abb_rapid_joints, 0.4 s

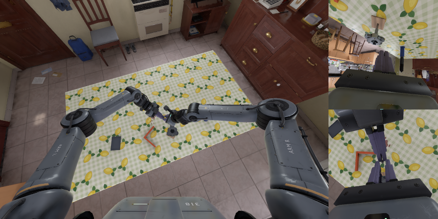R joints 74 28 -117 100 -25 -19 -97, 443 -11 224, 22 46 -86, 90 -43 0, 16. L joints 59 21 -89 61 -58 24 11, 457 19 212, -30 -64 -71, 91 -43 0, 2. Torso joints 716. Base. Head 0 69. Camera 216 0 983, 36 0 -93, 0 -100 0
T_ROB_R: MoveAbsJ [74.1,28.4,-117.1,99.6,-25.2,-18.9,-96.5], vmax, fine, tool0;
T_ROB_R: g_MoveTo 16.1;
T_ROB_L: MoveAbsJ [59.0,20.8,-88.9,61.0,-58.0,24.3,10.8], vmax, fine, tool0;
T_ROB_L: g_MoveTo 1.7;
Set_torso [715.8];
Set_base [0.0,0.0,0.0];
Set_head [0.0,68.8];

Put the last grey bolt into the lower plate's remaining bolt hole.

T_ROB_R: g_MoveTo 0.1;
T_ROB_L: MoveAbsJ [58.9,20.9,-88.9,61.0,-58.0,24.2,10.8], vmax, fine, tool0;
T_ROB_L: g_MoveTo 0.0;
Set_base [0.1,-0.1,0.0];
Set_head [-0.1,68.8];
